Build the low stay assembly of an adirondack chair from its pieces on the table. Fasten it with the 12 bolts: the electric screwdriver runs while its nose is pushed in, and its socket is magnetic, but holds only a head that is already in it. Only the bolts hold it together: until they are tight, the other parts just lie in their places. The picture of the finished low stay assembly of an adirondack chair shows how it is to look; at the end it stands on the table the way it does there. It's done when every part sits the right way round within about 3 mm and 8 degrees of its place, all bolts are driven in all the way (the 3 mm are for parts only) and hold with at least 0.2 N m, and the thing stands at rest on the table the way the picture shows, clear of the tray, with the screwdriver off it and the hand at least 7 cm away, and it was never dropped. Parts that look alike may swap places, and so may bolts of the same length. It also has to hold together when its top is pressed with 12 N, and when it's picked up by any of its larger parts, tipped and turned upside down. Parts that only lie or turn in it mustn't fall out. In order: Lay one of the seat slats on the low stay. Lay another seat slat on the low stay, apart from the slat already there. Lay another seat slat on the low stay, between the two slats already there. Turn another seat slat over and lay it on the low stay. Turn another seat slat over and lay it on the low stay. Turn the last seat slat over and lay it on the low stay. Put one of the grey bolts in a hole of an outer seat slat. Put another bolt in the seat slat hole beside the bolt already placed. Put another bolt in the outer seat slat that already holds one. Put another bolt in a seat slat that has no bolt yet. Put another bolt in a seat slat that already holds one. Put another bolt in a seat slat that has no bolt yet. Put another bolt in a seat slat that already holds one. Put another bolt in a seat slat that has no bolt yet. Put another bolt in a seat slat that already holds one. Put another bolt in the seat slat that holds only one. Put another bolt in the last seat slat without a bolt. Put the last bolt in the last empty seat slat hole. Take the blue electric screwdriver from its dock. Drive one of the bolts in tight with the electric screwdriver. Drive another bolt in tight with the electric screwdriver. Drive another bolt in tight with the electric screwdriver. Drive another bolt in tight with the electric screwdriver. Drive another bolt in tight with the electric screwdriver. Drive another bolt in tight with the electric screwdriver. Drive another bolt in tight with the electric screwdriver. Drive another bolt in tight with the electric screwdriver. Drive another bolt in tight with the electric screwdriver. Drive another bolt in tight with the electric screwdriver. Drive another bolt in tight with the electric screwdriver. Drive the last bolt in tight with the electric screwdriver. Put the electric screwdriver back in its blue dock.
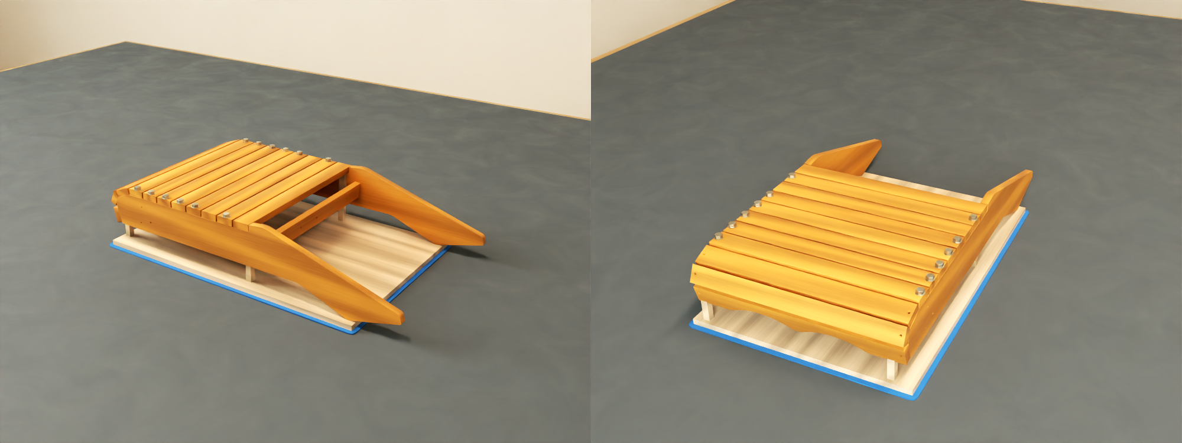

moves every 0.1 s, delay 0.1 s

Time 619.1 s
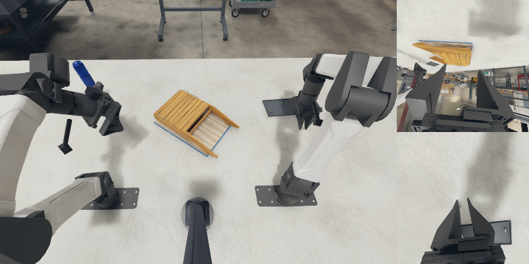C557 R605649350514597479402510483020 L435615331546577544430502571070

R516509526486444499500
R516508526485448498500
R514507524486455498500
R512506521489465497500
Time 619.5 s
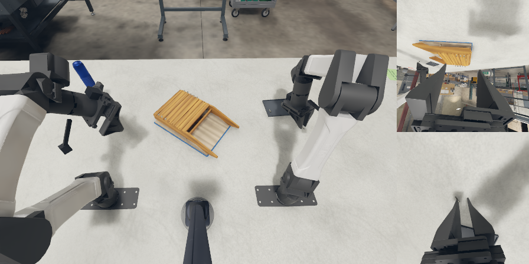C557 R607651354523594476420504441020 L435615331546577544430502571070

R509505517492475497500
R507504512494483498500
R504505506495489498500
R503505501495493499500
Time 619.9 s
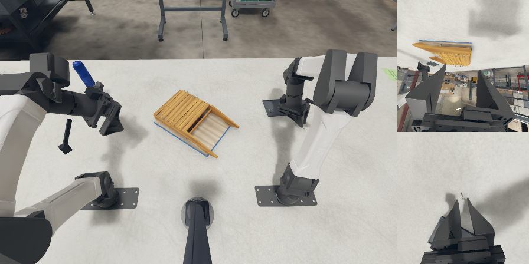C557 R609652357530592474435500424020 L435615331546577544430502571070

R502502500498497499500
R501500500500500500500
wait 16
R503499499498499501500
R506497496496497502500
R507497496495495503500
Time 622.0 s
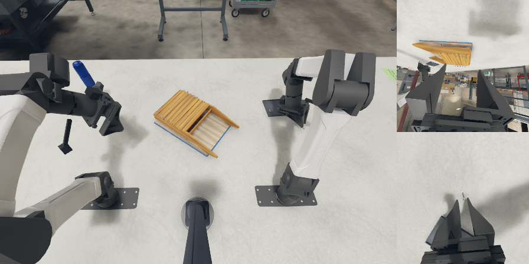C557 R609652357530592473436499423020 L435615331546577544430502571070

hold
R504498499497496502500
R501499503500498501500
R499499504501499500500
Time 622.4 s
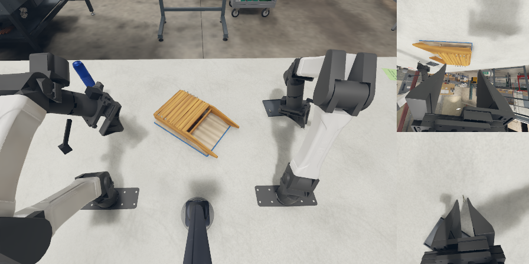C557 R610652356530591471439495421020 L435615331546577544430502571070

hold
R499499504
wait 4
R500499504
R498500507502499500500
R496501510504498499500
R497501508503498500500
R499500505502499500500
R500499502501500500500
hold
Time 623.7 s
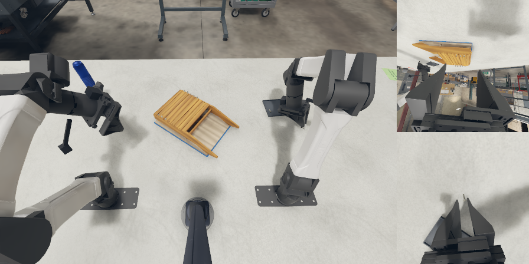C557 R610652357530591473440496420020 L435615331546577544430502571070

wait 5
R500499501500500500500
R500505499498500500500
R500512497496500501500
R499515495494500501500
R499517495
R499516496
R499512497496500501500
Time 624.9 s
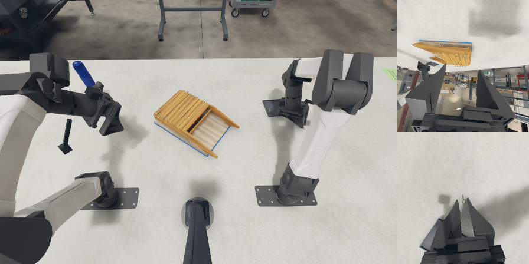C557 R610655356529590469440492421020 L435615331546577544430502571070

R500507499498500500500
R501503501499500500500
R501503501500500500500
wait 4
R500503501500500500480
hold
hold
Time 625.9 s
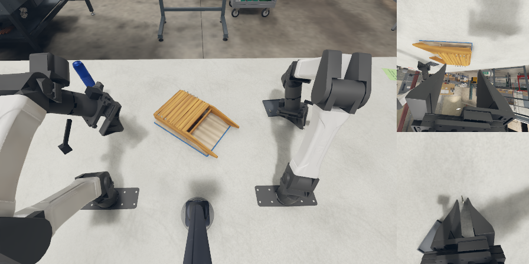C557 R610655356529590469440492421011 L435615331546577544430502571070

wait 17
R498493502500500501500
R492474503501500502500
R479461507504500504500
R460459514510502507500
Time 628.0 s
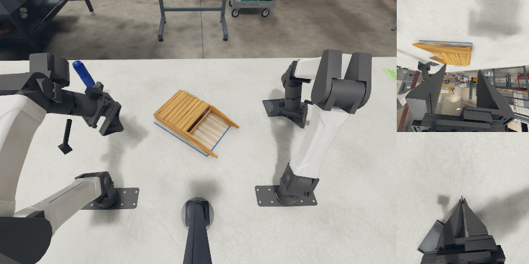C557 R609654356529590468440491421006 L435615331546577544430502571070

R438465519516503510500
R420478520519503513500
R411491519520503516500
R408497520520503518500
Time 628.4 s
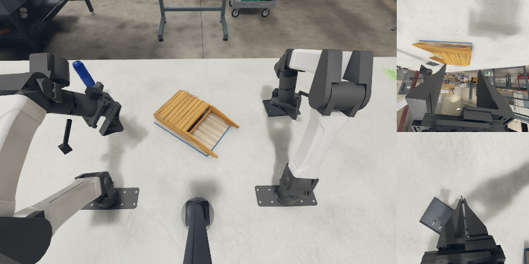C557 R593646362522596481442497418006 L435615331546577544430502571070

R409498521521504519500
R410495522522503520500
R411491522523503521500
R411488522523502521500
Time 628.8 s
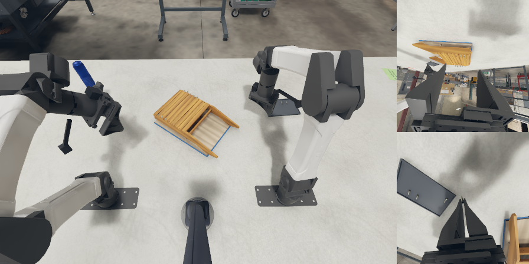C557 R572646367509599495443502418006 L435615331546577544430502571070

R410486521523501522500
R410483520522501523500
R409481517521500524500
R410478514520500525500
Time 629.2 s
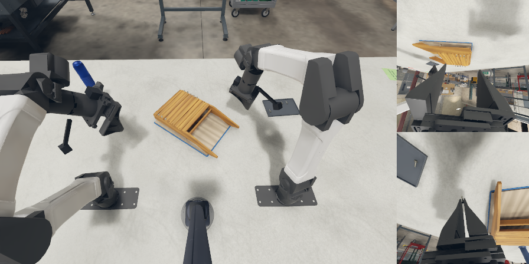C557 R548643372492599514445508417006 L435615331546577544430502571070

R410475510519499525500
R411473505517499526500
R411472500516499526500
R412472494514499526500
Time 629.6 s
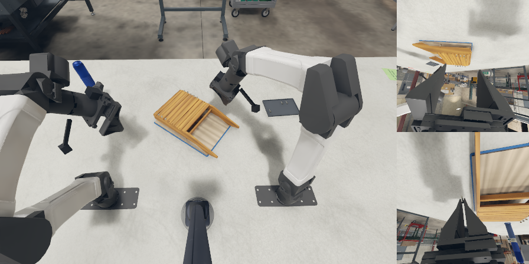C557 R525638374473592528446510416006 L435615331546577544430502571070

R413471489513500526500
R415470483511500525500
R418469479510501525500
R422470474509503524500
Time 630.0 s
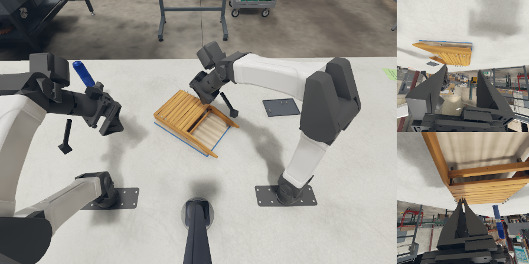C557 R499632369453580536448508415006 L435615331546577544430502571070

R426477471506505523500
R430490468502506520500
R436502471500507518500
R447514477500506517500
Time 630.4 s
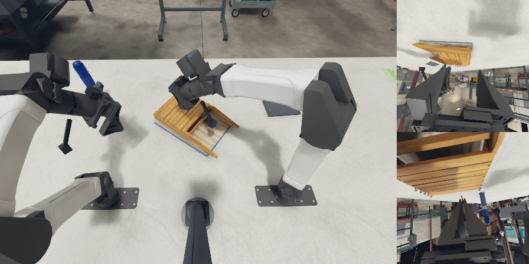C557 R479628359439570538447501415006 L435615331546577544430502571070

R461525484500505513500
R479536490500502507500
R492536495500501502500
R499528499500500500500
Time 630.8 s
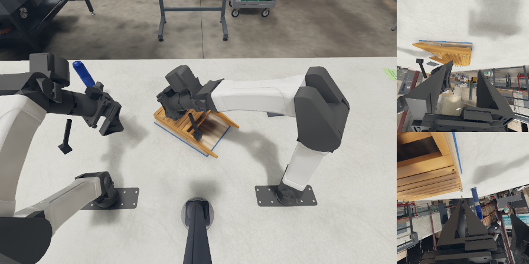C557 R471633353434564539447496416006 L435615331546577544430502571070

R500514501501500500500
R499501502502500501500
R499496502
hold
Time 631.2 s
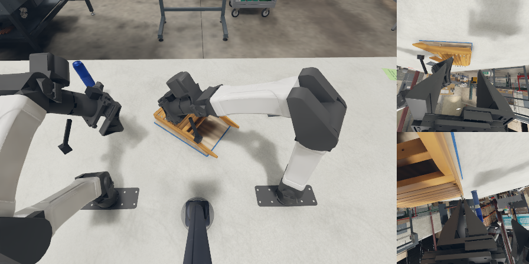C557 R471636353434564539447496415006 L435615331546577544430502571070

R500497501
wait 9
R502503501501499498500
R504513500500498495500
R504516500500497494500
R504515500501497494500
R502511500501497496500
R500503500501499499500
R500499500
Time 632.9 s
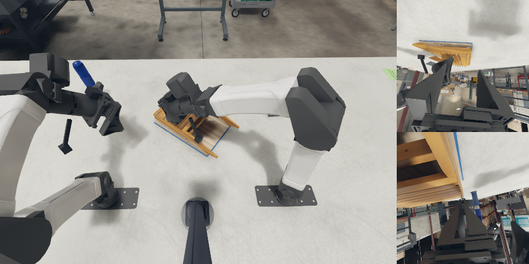C557 R471637354434565538448498414006 L435615331546577544430502571070

hold
R500499500500500500500
hold
hold
hold
hold
R500499499
R502501497498501499500
R503502496497502499500
R501500498498501499500
R499499499500500500500
R498498500
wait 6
R497496502502499501500
R494494504503499502500
hold
R496496503502499501500
R497497502501500501500
hold
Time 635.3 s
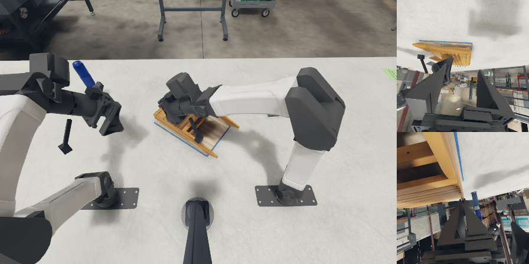C557 R471637353434565538448498415006 L435615331546577544430502571070

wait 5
R497499501500500500500
R498506501499500499500
R498514501498500497500
R499516501
hold
R498507501499500499500
R498498501500500500500
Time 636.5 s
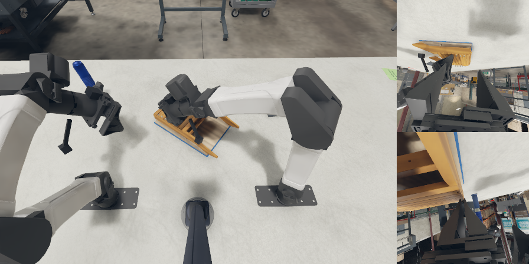C557 R471640353435566538448498415006 L435615331546577544430502571070

R498497501501500501500
hold
hold
hold
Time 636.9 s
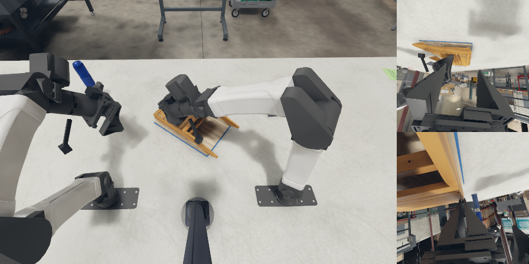C557 R471640353435566538448498415006 L435615331546577544430502571070

hold
hold
R497496502501499501500
R494494504503498502500
R494494505504498502500
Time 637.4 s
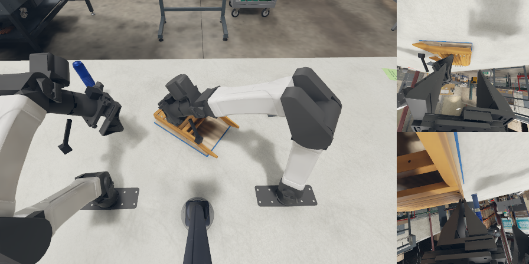C557 R471640353435566538448498415006 L435615331546577544430502571070

R495496503502499501500
R496497502501500501500
R497498501
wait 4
R497498501500500500514
R497498501500500500504
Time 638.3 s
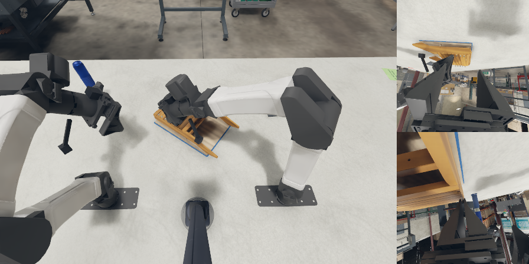C557 R471640353435566538448498414006 L435615331546577544430502571070

hold
hold
hold
hold
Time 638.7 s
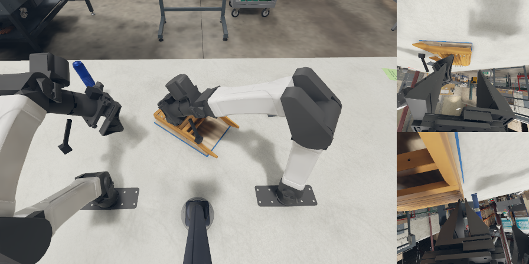C557 R471640353435566538448498414010 L435615331546577544430502571070

hold
hold
hold
hold
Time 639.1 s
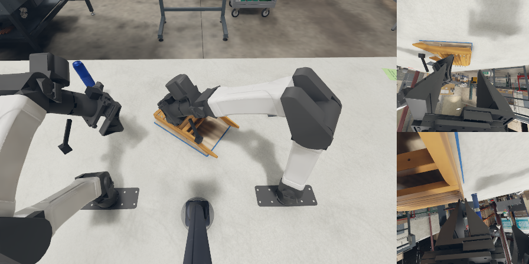C557 R471640353435566538448498414010 L435615331546577544430502571070

hold
hold
hold
hold
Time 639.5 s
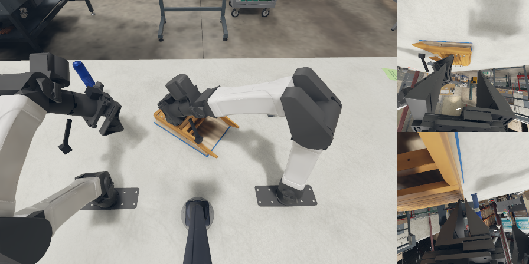C557 R471640353435566538448498414010 L435615331546577544430502571070

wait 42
R499491502
R504470505500501500500
R510458511499503499504
R519462522496504496500
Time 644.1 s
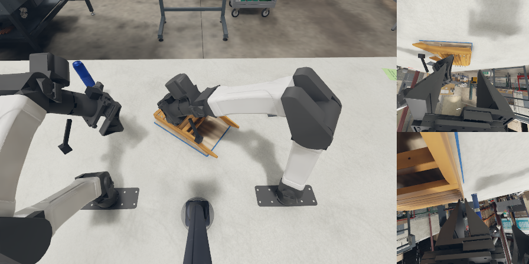C557 R471638354436567537448498415014 L435615331546577544430502571070

R530472536493506494500
R543487550491509493500
R554501556489511491500
R559515554487511489500
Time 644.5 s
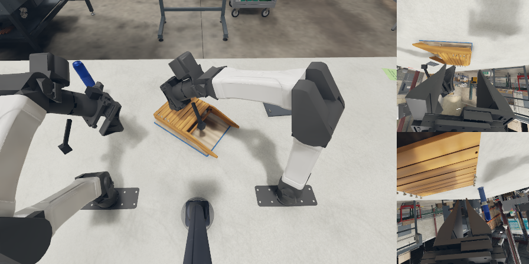C557 R479628368440569542440496420014 L435615331546577544430502571070

R562525546485511488500
R566527539484511487500
R568524533484511488500
R569519531484511489500
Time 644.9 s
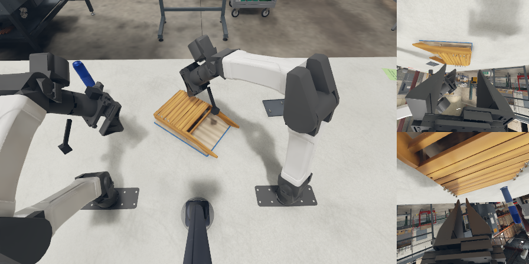C557 R494632381452577541430495429014 L435615331546577544430502571070

R570517529484512490500
R574519526484512489500
R579521521483513488500
R583522516482513488500
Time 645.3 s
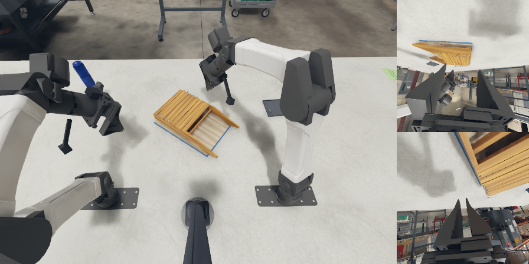C557 R516636393466586538419494442014 L435615331546577544430502571070

R585521511482513488500
R584520506482513488500
R583518501482512489500
R583516496481512489500
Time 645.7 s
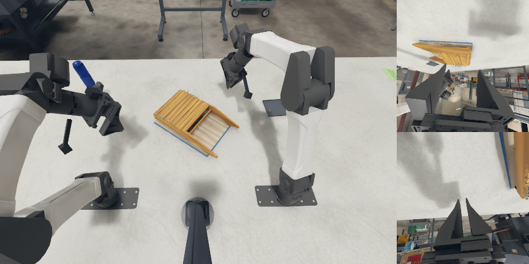C557 R539640399479593530411494455014 L435615331546577544430502571070

R584515492481511490500
R587513488481511490500
R589511483481511491500
R588510479481511491500
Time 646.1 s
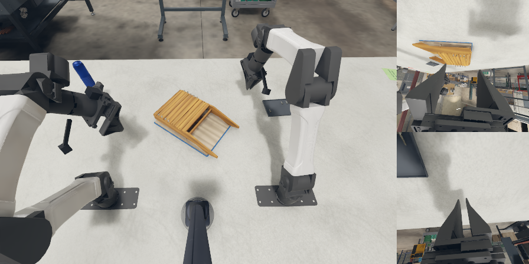C557 R562643399489597519405495468014 L435615331546577544430502571070

R585508475481510492500
R581507471480510492500
R574512471481508493500
R563524474484507494500
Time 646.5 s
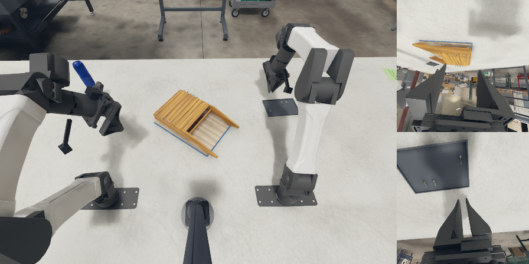C557 R585644394496600507402498481014 L435615331546577544430502571070

R549531481490505496500
R529527492497503498500
R512520500503501499500
R503515505
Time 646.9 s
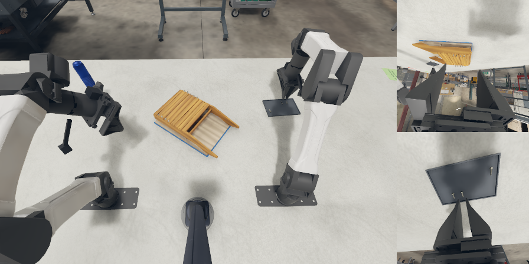C557 R597649389499600499401499488014 L435615331546577544430502571070

R499509507504499500500
R499504507503499500500
R499502506502499500500
hold
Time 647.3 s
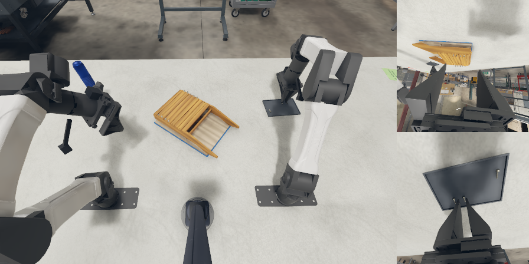C557 R597653390499600501401499488014 L435615331546577544430502571070

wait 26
R498505500499498500500
R496511496496496501500
R495514494495495501500
R495514495
R496512497496496501500
R498507499498498500500
R499504500499500500500
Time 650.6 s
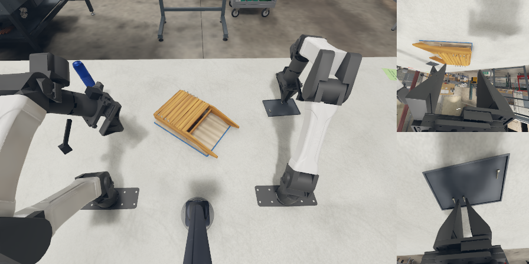C557 R597653390499600500401499486014 L435615331546577544430502571070

R500503501
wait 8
R499509499498500500500
R499517496496500501500
R499521495494500501500
R498523495
R498519496495500501500
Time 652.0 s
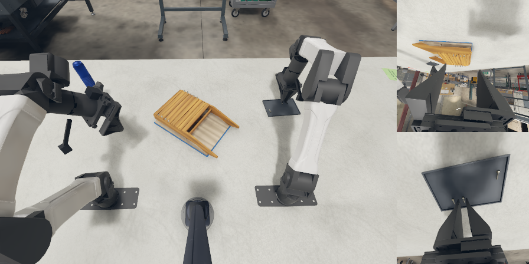C557 R597655389499600498401499486014 L435615331546577544430502571070

R499509499498500500500
R499503501
R499502501500500500500
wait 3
R499503501500500500486
hold
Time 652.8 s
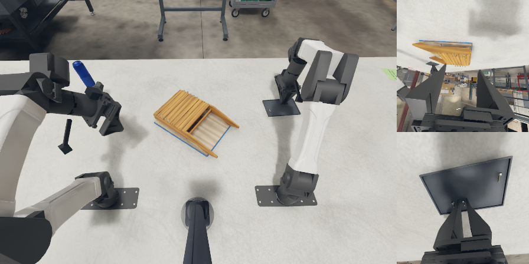C557 R597656389499600497401499486007 L435615331546577544430502571070

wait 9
R499494499500502500500
R500473495501506500500
R501461490501515500500
R501465485501531499500
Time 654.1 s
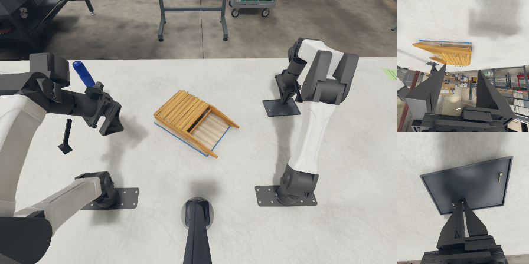C557 R597655388499600496401498488006 L435615331546577544430502571070

R502471482503545498500
R505477479503556498500
R506485475502562498500
R506490476502563499500
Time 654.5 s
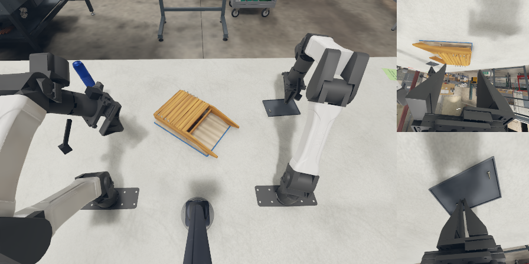C557 R597649383499600497402499519006 L435615331546577544430502571070

R505491480502562498500
R505490483503561498500
R506488486504560497500
R507489487504560497500
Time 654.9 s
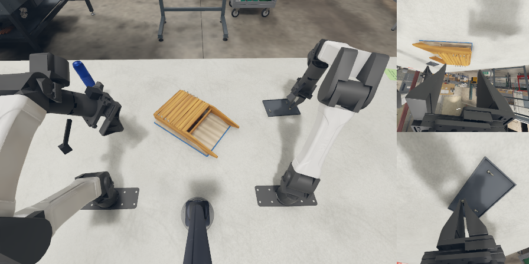C557 R599649374498600494428502570006 L435615331546577544430502571070

R509490487504560497500
R510492487503560497500
R511494486503560497500
R513496486503559497500
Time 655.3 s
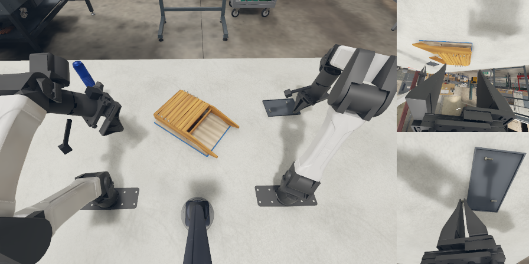C557 R601648368498600495471504596006 L435615331546577544430502571070

R514498485502559497500
R514500484502559497500
R515502484502559497500
R514503483502558497500
